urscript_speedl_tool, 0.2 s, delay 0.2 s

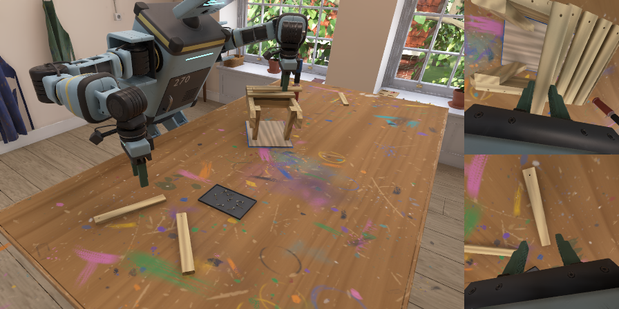R -240 460 664, 1 100 0, -54 1 84, 52. L 211 351 1146, 0 99 16, -4 -16 99, 27. Base. Camera 563, 1 50 86, 100 -2 0

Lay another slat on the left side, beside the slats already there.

speedl(in_tool([0.000, 0.000, 0.000, 0.00, 0.00, 0.00]), a=5) # right
rq_move(135) # right
speedl(in_tool([0.014, -0.013, 0.014, 0.00, 0.00, 0.00]), a=5) # left
rq_move(254) # left
set_base([0.000, 0.000, 0.00])
